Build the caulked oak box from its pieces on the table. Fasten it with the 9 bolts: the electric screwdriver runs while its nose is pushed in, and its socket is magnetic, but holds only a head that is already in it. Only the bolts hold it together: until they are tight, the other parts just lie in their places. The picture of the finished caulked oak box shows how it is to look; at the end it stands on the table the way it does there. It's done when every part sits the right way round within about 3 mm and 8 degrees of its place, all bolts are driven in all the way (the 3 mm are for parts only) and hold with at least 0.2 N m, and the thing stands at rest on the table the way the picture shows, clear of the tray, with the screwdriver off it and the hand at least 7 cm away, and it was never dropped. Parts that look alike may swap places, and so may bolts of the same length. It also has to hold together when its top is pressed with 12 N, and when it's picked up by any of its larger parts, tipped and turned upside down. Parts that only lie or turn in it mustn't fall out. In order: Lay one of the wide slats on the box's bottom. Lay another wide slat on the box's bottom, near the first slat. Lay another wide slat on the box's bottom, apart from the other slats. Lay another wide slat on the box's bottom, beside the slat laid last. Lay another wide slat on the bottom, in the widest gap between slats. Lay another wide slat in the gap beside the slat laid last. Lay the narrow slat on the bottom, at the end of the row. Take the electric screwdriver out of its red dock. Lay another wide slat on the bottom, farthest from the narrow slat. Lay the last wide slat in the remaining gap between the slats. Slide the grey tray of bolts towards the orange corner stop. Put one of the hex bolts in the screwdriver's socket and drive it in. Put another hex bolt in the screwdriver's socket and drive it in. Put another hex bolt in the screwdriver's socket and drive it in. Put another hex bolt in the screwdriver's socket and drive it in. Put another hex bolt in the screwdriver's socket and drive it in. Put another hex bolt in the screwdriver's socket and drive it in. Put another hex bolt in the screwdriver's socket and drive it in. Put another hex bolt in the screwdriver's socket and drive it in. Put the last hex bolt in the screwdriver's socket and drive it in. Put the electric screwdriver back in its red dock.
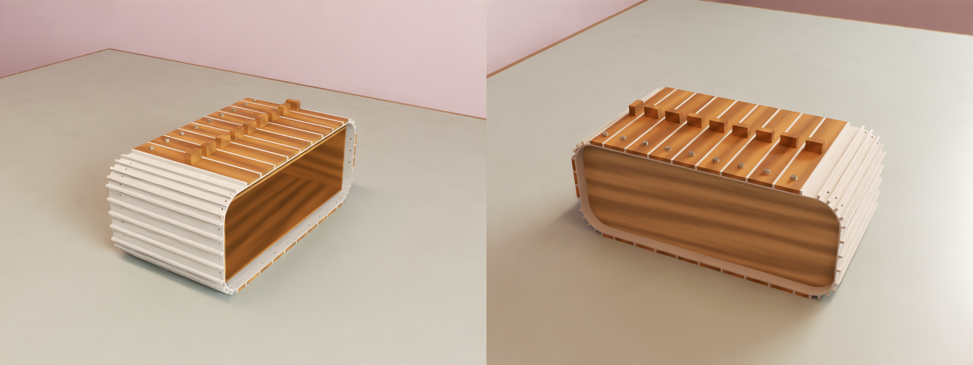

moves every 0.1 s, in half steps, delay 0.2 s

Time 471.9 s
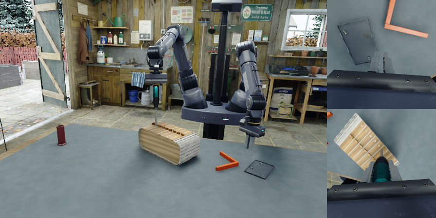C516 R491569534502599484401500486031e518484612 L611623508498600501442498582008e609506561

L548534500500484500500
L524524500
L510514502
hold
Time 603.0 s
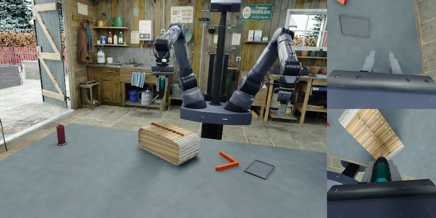C516 R498559545499600500402499482031e518481619 L647582517500600502562498579029e663487586

B486442555
B486437560
B486436562
B486435562
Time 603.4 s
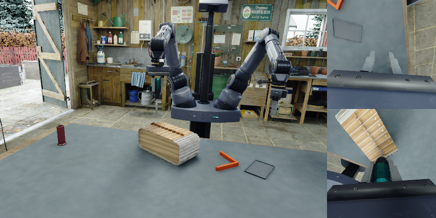C516 R492559541499600500405499469031e502481618 L643582534500600502550498586029e650487604

B486437560
B486439558
B487444553
B489452546
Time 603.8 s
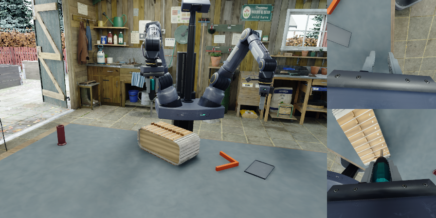C516 R486559535500600500412500452031e482481611 L635582555500600502534498594029e630487625

B491461537
B492471528
B495481518
B498492508
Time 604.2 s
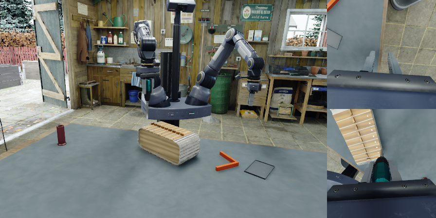C516 R482560529500600500420500440031e468481604 L627582570500600502520498598029e612487639

hold
hold
hold
hold
